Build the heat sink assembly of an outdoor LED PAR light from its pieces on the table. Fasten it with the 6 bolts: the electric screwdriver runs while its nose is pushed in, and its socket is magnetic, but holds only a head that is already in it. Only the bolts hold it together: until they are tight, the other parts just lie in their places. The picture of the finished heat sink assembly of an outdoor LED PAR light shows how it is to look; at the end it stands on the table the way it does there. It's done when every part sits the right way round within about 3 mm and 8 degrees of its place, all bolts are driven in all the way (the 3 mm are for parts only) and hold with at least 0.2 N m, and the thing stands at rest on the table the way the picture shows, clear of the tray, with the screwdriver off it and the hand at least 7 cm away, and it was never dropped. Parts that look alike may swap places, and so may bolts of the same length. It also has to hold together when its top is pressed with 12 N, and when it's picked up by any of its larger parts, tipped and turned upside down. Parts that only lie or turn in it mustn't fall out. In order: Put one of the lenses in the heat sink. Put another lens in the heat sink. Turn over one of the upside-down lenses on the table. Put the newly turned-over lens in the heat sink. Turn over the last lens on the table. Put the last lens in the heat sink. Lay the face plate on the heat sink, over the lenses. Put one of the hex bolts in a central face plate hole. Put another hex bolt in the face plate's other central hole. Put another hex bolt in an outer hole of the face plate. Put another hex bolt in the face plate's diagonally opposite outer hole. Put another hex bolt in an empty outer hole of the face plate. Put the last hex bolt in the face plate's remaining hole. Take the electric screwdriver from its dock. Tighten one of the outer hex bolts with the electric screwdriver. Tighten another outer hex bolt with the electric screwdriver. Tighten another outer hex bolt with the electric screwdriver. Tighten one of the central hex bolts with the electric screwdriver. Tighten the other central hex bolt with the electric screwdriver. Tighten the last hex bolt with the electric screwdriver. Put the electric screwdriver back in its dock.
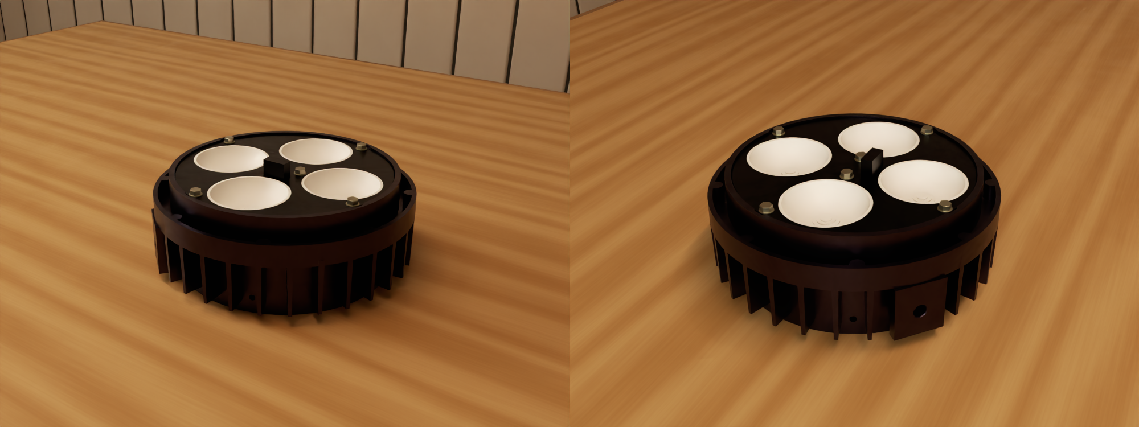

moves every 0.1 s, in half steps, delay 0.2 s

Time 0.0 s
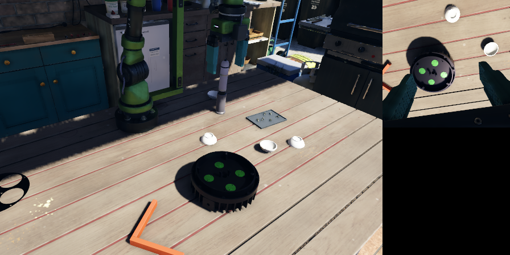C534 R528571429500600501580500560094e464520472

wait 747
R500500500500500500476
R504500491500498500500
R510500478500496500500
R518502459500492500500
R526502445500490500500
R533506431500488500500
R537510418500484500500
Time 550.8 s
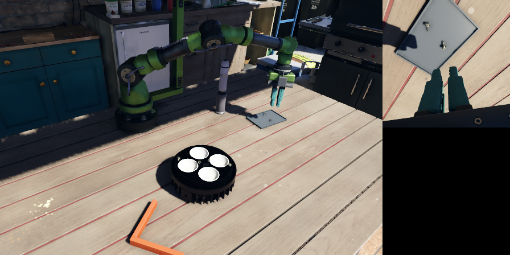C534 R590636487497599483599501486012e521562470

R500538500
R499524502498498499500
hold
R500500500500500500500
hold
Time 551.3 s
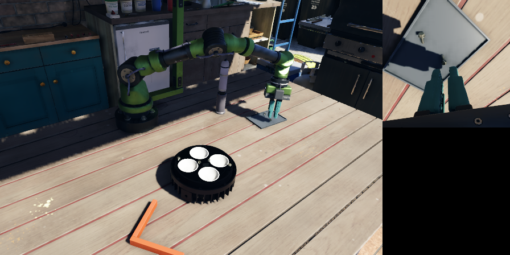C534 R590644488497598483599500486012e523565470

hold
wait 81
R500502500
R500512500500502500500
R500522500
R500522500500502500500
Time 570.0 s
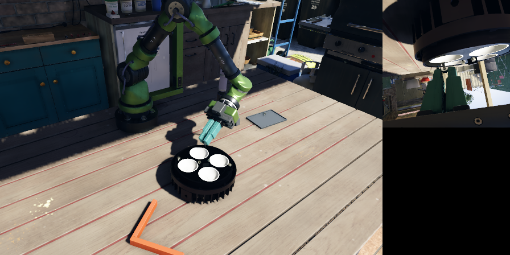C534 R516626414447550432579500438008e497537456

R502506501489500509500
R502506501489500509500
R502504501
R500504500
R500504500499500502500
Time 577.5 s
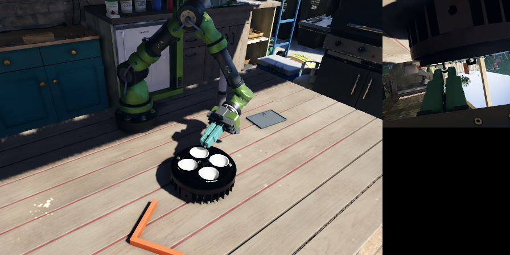C534 R517627414443538427578500438008e504543458

hold
hold
hold
hold
hold
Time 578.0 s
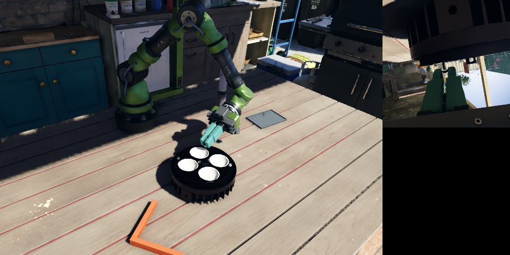C534 R517627414443538427578499438008e504543459

hold
hold
R502496504
R502494504
R502492501
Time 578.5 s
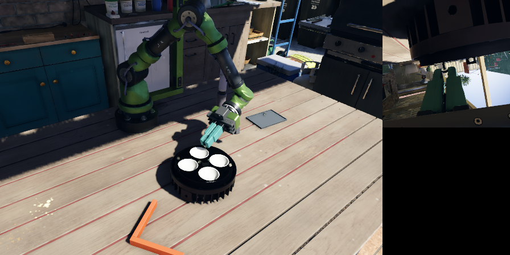C534 R517627415443538427578500438008e504542459

R498492499502500497500
R498494499511500491500
R499494497516500487500
R499494497519500486500
R498494499515500489500
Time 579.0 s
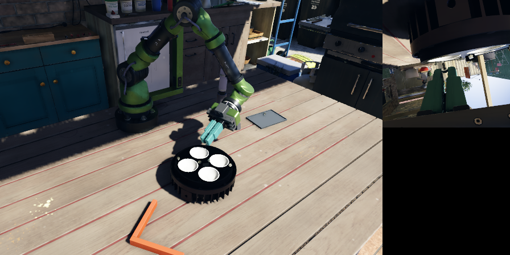C534 R517625415445546430578499438008e499538458

hold
hold
hold
hold
hold
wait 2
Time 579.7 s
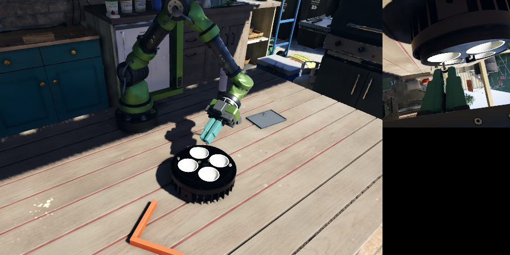C534 R517624414448553433578499438008e495536457

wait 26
R500504500499500502500
R501508498496500502500
R501510498495500504500
R501510498494500505500
R501508498491500506500
R500506500490500508500
R501506503490500508500
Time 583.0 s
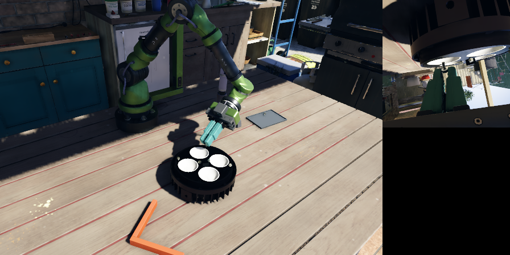C534 R517626414445547431578499438008e499539457

R503506502490500508500
R502506501494500505500
R500506500
hold
R498508499
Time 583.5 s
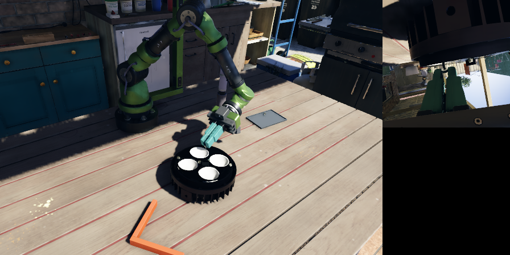C534 R517627414443539428578499438008e504542459

R498508496500500500500
R500502500
hold
hold
R500502500
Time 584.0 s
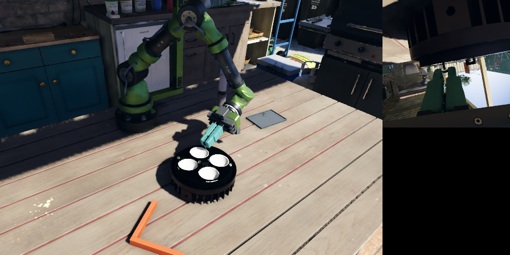C534 R517627414443538427578499438008e504542459

hold
hold
hold
R500504500
R500502500
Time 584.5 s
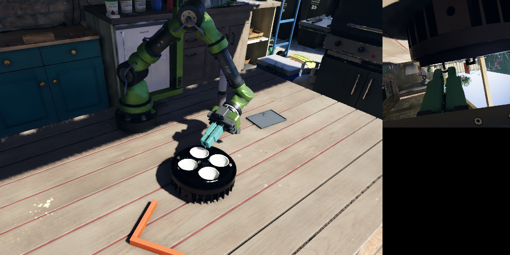C534 R517627414443538428578499438008e504542459

R500500500
R498496499
R498494496505500496500
R498494496511500491500
R498494499516500487500
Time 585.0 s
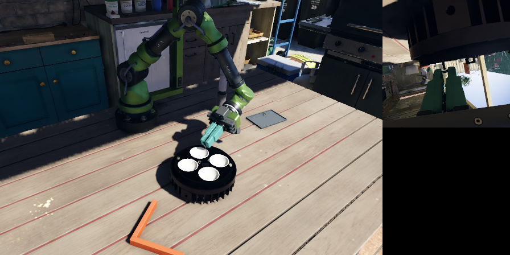C534 R517627414443539428578499438008e503541459

R498494499516500487500
R499494497513500492500
hold
R500500500501500498500
hold
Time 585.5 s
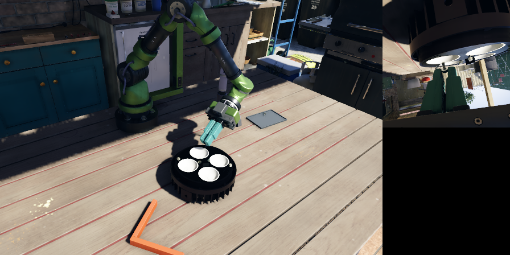C534 R517625414447553434578500438008e496536457

hold
hold
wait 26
R502502501496500502500
R501506503491500506500
R501508503490498508500
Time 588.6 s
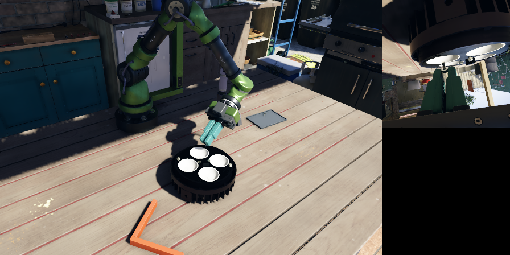C534 R517625414447551432578499437008e496537457

R502508501490498508500
R503506502489500509500
R503504502489500509500
R499504502493500507500
R498506499
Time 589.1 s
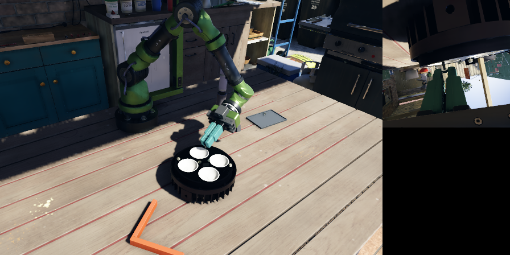C534 R517627414444539427579499438008e503542459

R498506499
R497506498
hold
R495508497500500500500
R495508497498500503500
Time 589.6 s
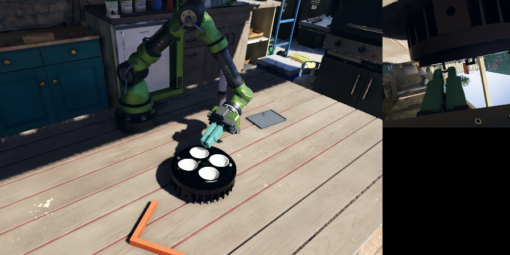C534 R517627414443538427579499438008e504542459

R500500500500500500500
hold
hold
hold
hold
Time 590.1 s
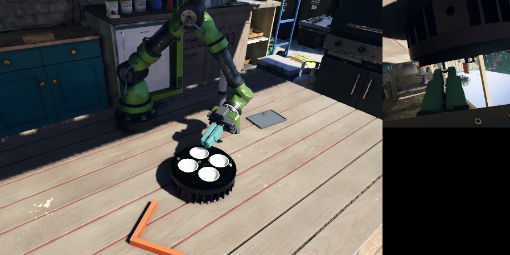C534 R517627414443538427579498438008e504542459

hold
hold
R502498501
R505494503
R503492502
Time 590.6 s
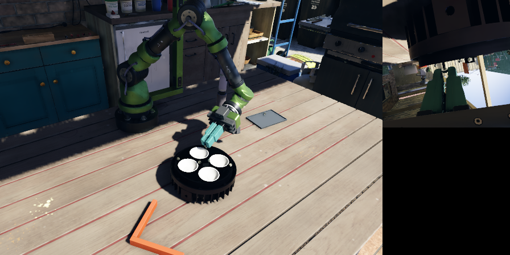C534 R518627415443538427579499438008e504542459

R500494500499500497500
R498494499506500495500
R499494497514500490500
R498494496516500487500
R497494498518500488500
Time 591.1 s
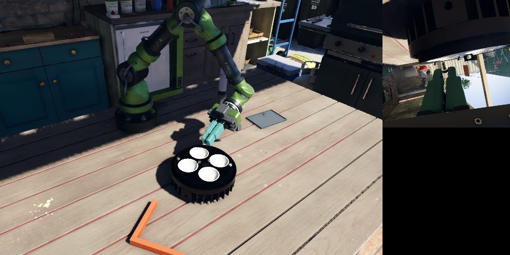C534 R518625414445544429579498438008e500539459

R497496501513500492500
R500498500505500496500
hold
R500500500
hold
